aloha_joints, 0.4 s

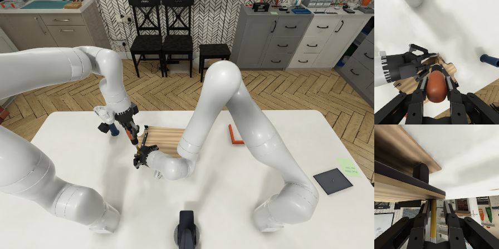R joints 46 52 -41 121 -43 -59 -139, 319 217 871, 52 62 -59, -77 64 0, 28. L joints 13 2 -8 113 0 65 -159, 337 227 1025, -1 0 -100, 66 75 0, 34. Camera -84 -1 1581, 63 -1 -77, -1 -100 0
[0.219, 0.034, -0.135, 1.972, 0.005, 1.143, -2.777, 0.40, 0.801, 0.903, -0.718, 2.111, -0.758, -1.027, -2.425, 0.33]

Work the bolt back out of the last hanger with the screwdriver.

[0.221, 0.035, -0.137, 1.970, 0.008, 1.145, -2.782, 0.29, 0.802, 0.903, -0.718, 2.111, -0.758, -1.027, -2.425, 0.33]
